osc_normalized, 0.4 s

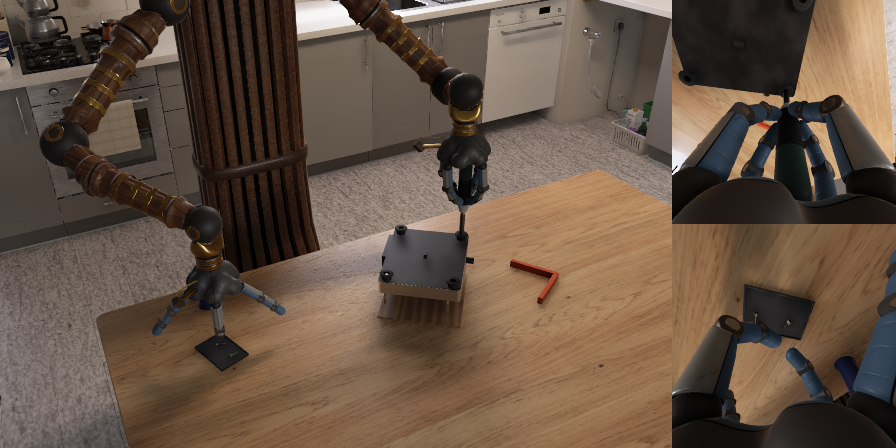R 600 -344 818, 0 0 -100, -97 25 0, 16, tips 0 -18 163, 145 0 157, 0 17 163, -146 0 157. L 646 304 1011, 0 3 -100, -97 -23 -1, 23, tips 0 22 178, 15 -4 177, -6 -21 177, -29 7 177. Base. Camera 1850 -609 1832, -78 36 -51, 44 90 -4

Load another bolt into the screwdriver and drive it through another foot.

[0.003, -0.002, -0.003, 0.000, 0.000, 0.000, 0.84, 0.000, 0.000, 0.000, 0.000, 0.000, 0.000, 0.000, 0.000, 0.000, 0.000, 0.000, 0.000, 0.004, 0.000, 0.129, 0.000, 0.000, 0.000, 0.91, 0.006, 0.000, 0.000, 0.006, -0.005, 0.004, -0.001, -0.003, 0.006, 0.000, 0.000, 0.000, 0.000, 0.000, 0.000]
